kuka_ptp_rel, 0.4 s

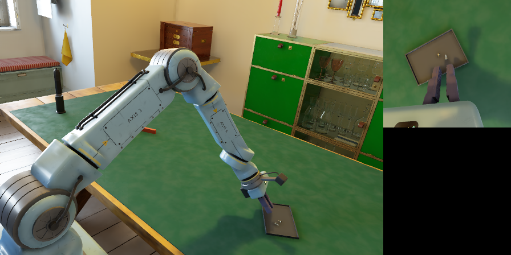R joints -2 52 -18 99 -70 26 -66, 630 -208 60, 22 -59 -78, -94 -35 0, 12. Torso joints 493. Base. Camera -92 -496 640, 69 59 -42, 68 -73 8

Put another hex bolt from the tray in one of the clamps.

PTP_REL {A1 -15.35, A2 11.82, A3 -18.73, A4 2.05, A5 -17.50, A6 -4.31, A7 33.59}
